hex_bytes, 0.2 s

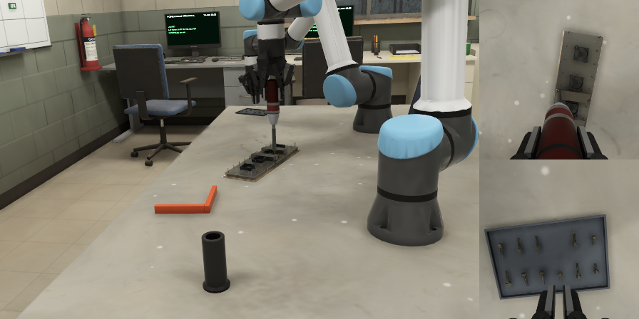R 53 402 2130, 2 100 -1, -76 2 65, 8. L 83 241 1356, 0 100 0, -93 0 36, 36. Camera 463, -2 31 95, 100 5 0

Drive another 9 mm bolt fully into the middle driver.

7CA80F8127E17EA80DE4F7FF800800800800800B00
